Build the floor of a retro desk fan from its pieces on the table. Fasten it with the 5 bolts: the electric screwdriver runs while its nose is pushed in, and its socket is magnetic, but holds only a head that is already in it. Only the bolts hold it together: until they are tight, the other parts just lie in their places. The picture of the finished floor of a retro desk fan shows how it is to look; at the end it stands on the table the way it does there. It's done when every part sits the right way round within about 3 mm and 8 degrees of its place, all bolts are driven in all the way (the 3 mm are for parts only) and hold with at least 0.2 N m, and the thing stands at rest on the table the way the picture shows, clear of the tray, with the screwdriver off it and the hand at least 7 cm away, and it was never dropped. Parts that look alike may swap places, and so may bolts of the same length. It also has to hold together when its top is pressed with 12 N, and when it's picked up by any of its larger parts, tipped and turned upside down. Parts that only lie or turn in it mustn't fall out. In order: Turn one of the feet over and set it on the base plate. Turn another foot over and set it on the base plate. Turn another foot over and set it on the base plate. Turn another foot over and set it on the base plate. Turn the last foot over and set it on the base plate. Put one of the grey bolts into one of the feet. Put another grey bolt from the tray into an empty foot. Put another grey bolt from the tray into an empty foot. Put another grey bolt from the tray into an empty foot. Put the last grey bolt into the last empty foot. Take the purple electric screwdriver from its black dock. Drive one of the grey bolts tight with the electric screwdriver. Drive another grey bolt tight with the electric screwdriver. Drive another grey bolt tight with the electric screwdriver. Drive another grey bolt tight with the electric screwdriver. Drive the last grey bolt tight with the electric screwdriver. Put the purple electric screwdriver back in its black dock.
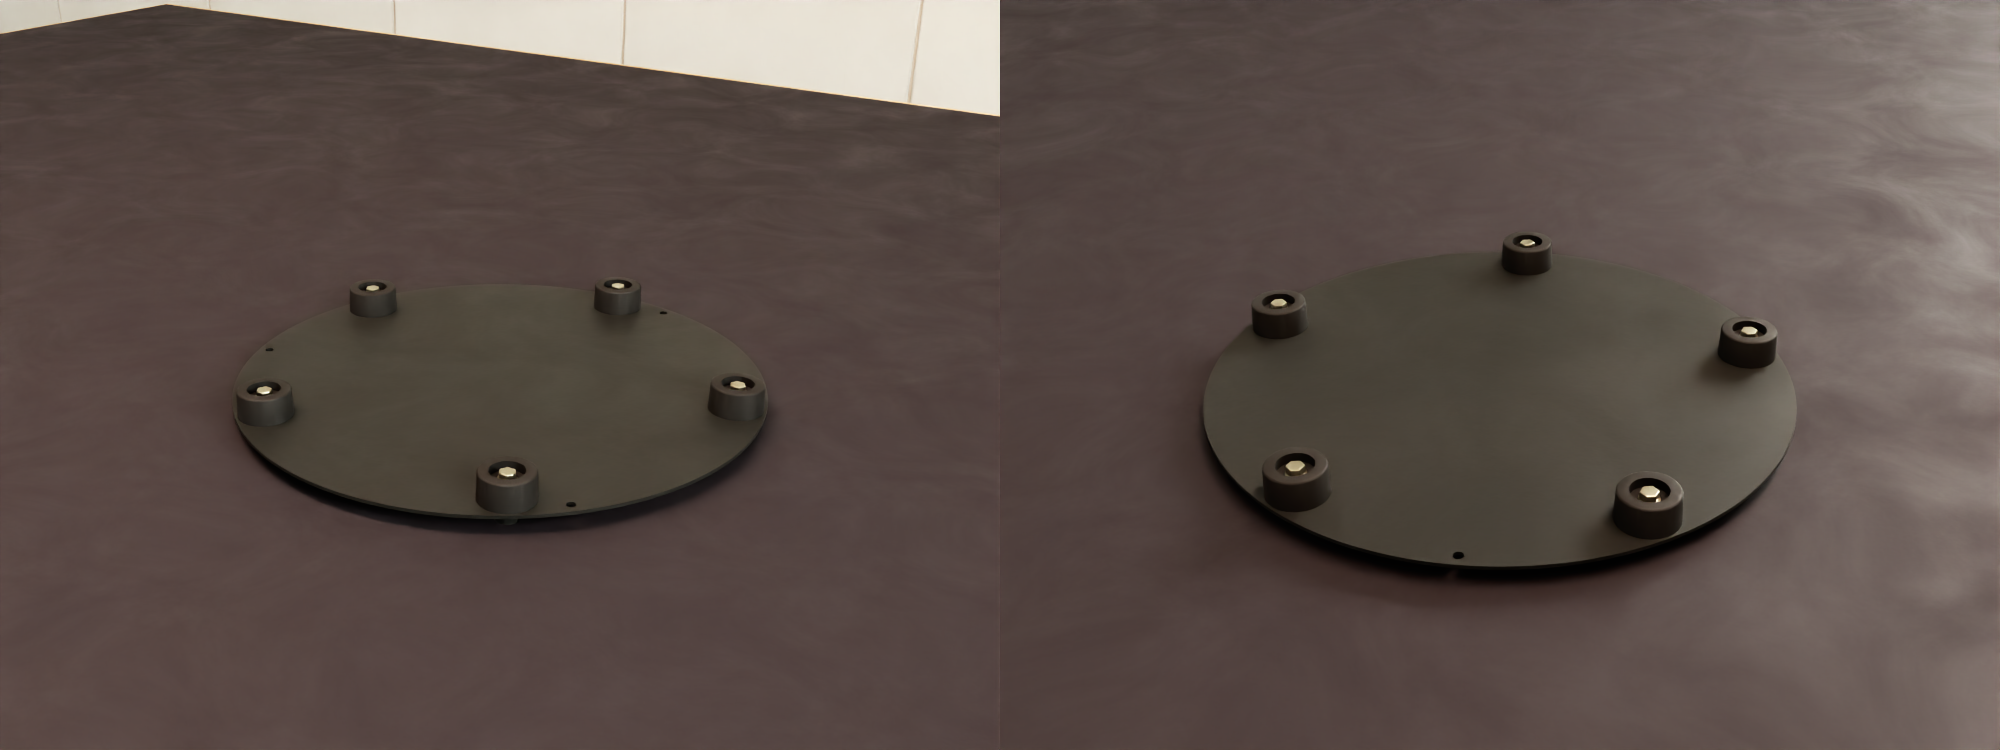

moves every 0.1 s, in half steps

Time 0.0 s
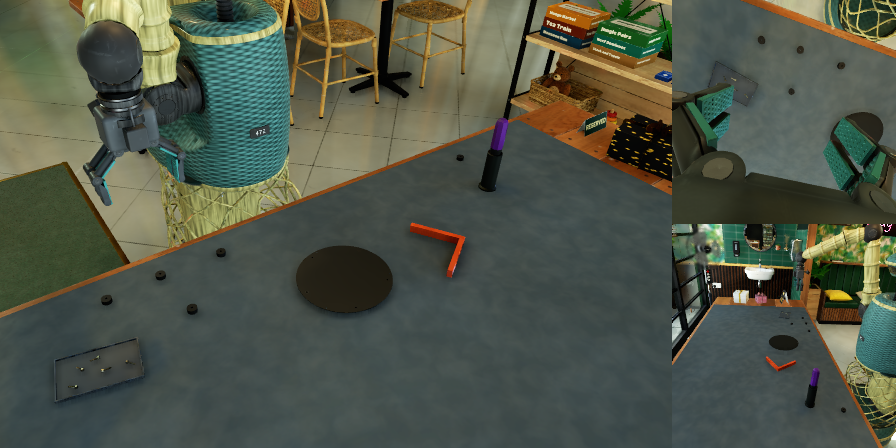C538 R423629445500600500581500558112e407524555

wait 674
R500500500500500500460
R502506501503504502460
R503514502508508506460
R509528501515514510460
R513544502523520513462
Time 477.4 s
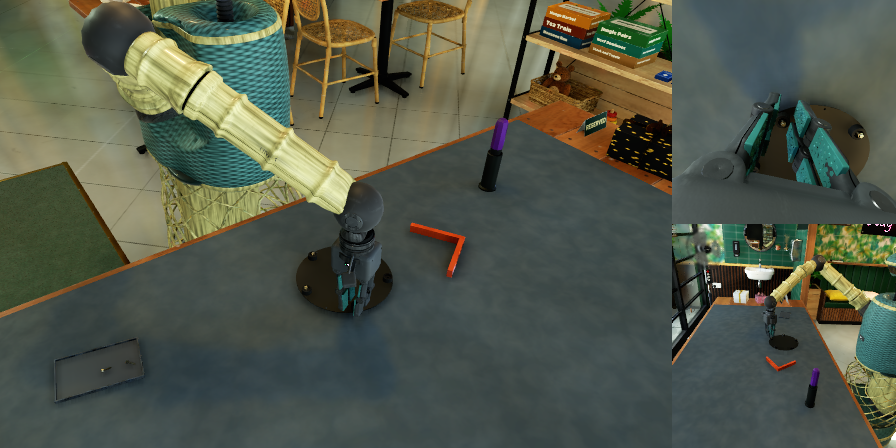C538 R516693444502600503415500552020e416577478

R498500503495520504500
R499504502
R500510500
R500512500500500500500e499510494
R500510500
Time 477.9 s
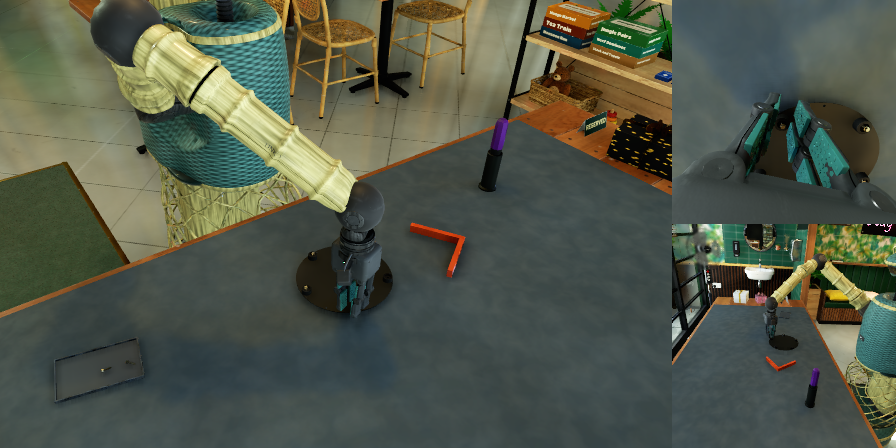C538 R516695444500600500420500560020e418576480

R499506502
R500504500
R504502498
hold
R502500497
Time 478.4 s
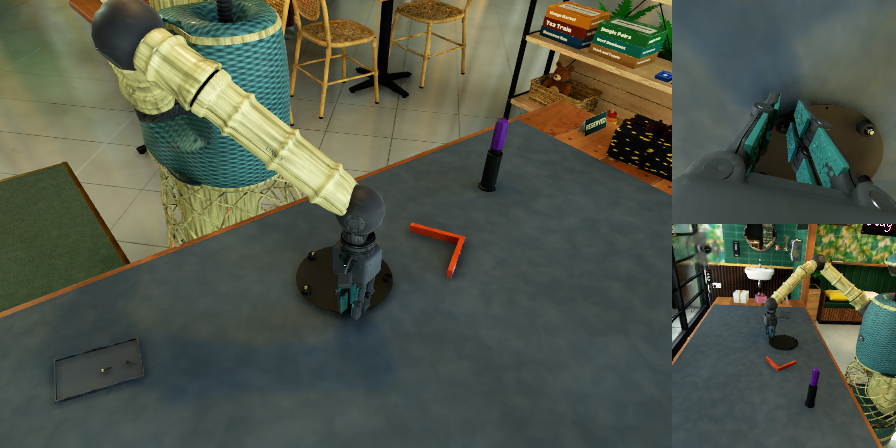C538 R516696444500600500420500559020e419577479

R503498495
R505498496
R504500498
hold
R499500502
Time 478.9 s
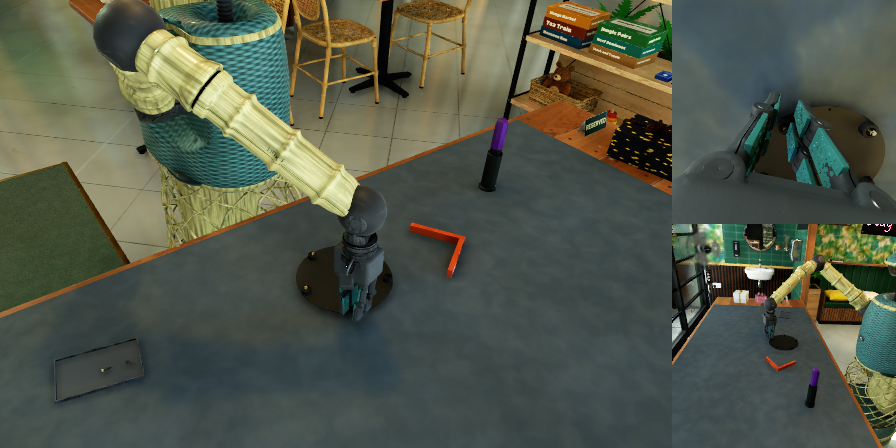C538 R517695443500600500420500559020e419577479

R498500503
R495496504
R495490504
R498488503
R499488502
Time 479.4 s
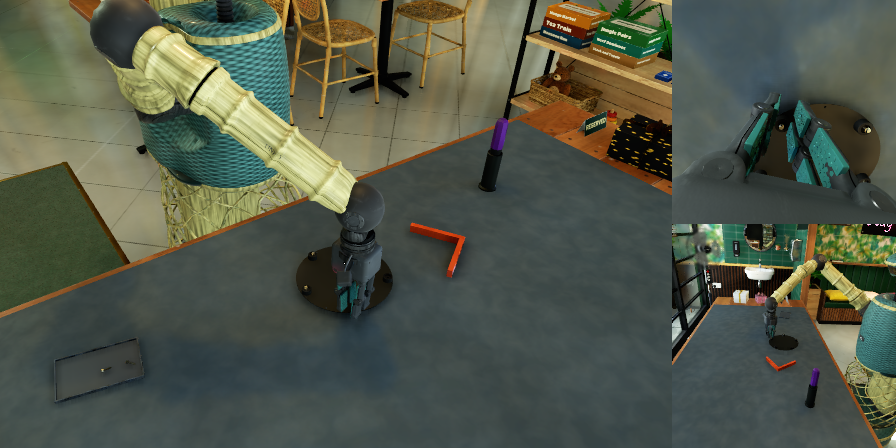C538 R516694443500600500420500559020e418576480

R500490500500492500500
R501494498500478500500
R504496498500462500500
R507496497500450500500
R507496497500452500500
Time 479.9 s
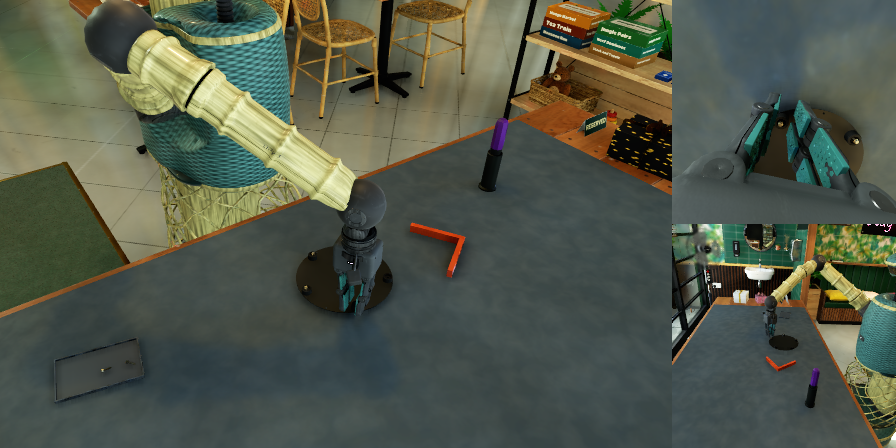C538 R517692443500600500407500536020e416578477

R504496498500462500500
R501498498500478500500
R502498501500492500500
hold
hold
